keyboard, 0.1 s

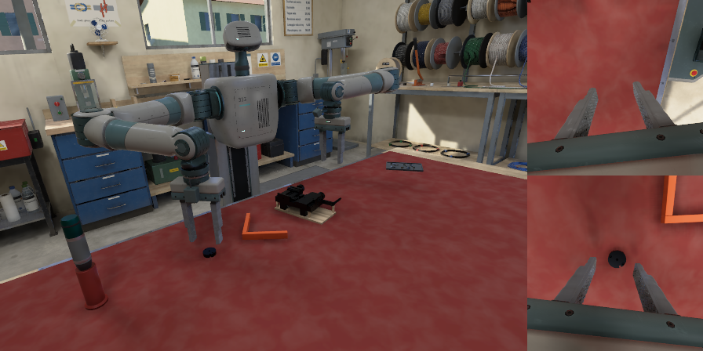R -184 426 703, 0 100 0, 97 0 -24, 64. L 244 372 1142, 1 100 0, -75 0 66, 62. Base. Camera 481, -2 35 94, 100 7 0

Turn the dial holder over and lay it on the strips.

R> f1 x7
